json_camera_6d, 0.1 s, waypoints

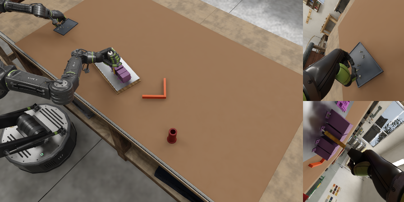R -160 -195 1251, 86 47 -20, 50 -68 54, 0, tips 36 65 102, 20 36 70, 5 35 70, -9 31 66, -22 30 63. L -625 -524 1633, -14 40 91, -59 70 -40, 1, tips 18 -35 106, 19 -59 108, 6 -44 74, -10 -40 66, -22 -39 59. Base. Camera 1863, 0 -54 -84
{"right": {"position": [-0.160, -0.195, 1.251], "rotation": [-0.117, 0.566, 0.816, 0.500, -0.676, 0.541], "gripper": 0.000, "thumb": [0.036, 0.065, 0.102], "index": [0.020, 0.036, 0.070], "middle": [0.005, 0.035, 0.070], "ring": [-0.009, 0.031, 0.066], "little": [-0.022, 0.030, 0.063]}, "left": {"position": [-0.625, -0.524, 1.633], "rotation": [0.793, 0.594, -0.138, -0.593, 0.698, -0.401], "gripper": 0.001, "thumb": [0.018, -0.035, 0.106], "index": [0.019, -0.059, 0.108], "middle": [0.006, -0.044, 0.074], "ring": [-0.010, -0.040, 0.066], "little": [-0.022, -0.039, 0.059]}, "base": [0.000, 0.000, 0.000]}

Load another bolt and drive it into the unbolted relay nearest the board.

{"right": {"position": [-0.162, -0.197, 1.250], "rotation": [-0.113, 0.571, 0.813, 0.502, -0.674, 0.543], "gripper": 0.000, "thumb": [0.034, 0.070, 0.098], "index": [0.022, 0.044, 0.056], "middle": [0.005, 0.044, 0.058], "ring": [-0.010, 0.040, 0.052], "little": [-0.021, 0.040, 0.050]}, "left": {"position": [-0.626, -0.524, 1.633], "rotation": [0.793, 0.594, -0.138, -0.593, 0.698, -0.401], "gripper": 0.000, "thumb": [0.018, -0.035, 0.106], "index": [0.019, -0.058, 0.108], "middle": [0.006, -0.044, 0.074], "ring": [-0.010, -0.040, 0.066], "little": [-0.021, -0.039, 0.060]}, "base": [0.000, 0.001, 0.000]}
